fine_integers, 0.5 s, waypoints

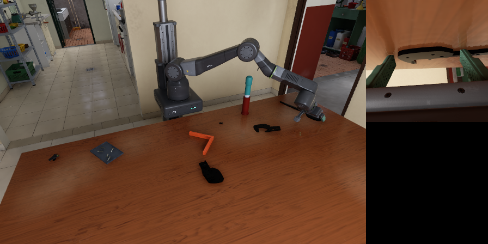R 532 656 16, -20 70 -68, -96 -26 0, 102. Base. Camera 1305 -374 703, -80 25 -55, 33 94 -4
53173,65587,1584,-19948,15247,8696,10220,0,0,0

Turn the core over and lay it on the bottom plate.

53162,65630,1590,-19949,15256,8696,9395,3,1,0
